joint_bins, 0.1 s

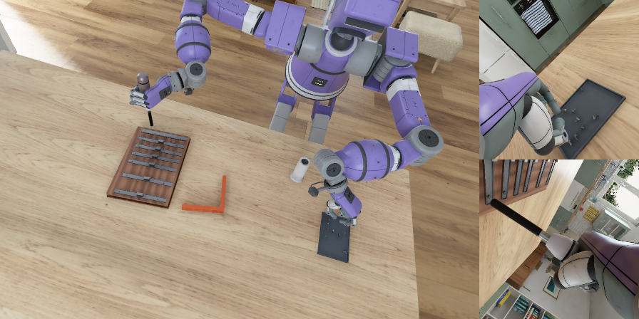R joints 72 103 -59 125 -1 -72 21, 439 -597 196, 8 -99 -11, 99 9 -10, 0, tips 36 64 102, 20 36 70, 5 36 69, -9 32 64. L joints 116 24 -91 90 54 -115 133, 573 143 52, 1 5 -100, -31 -95 -5, 1, tips 17 -35 107, 18 -59 108, 6 -43 74, -10 -40 66. Torso joints 302. Base. Camera 1077 -156 902, -59 -5 -81, -26 96 13

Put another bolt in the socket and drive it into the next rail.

127 127 127 128 127 128 129 0 128 128 128 128 128 128 128 128 128 128 128 128 130 123 122 115 140 127 143 2 128 128 128 128 128 128 128 128 128 128 128 128 130 128 128 128
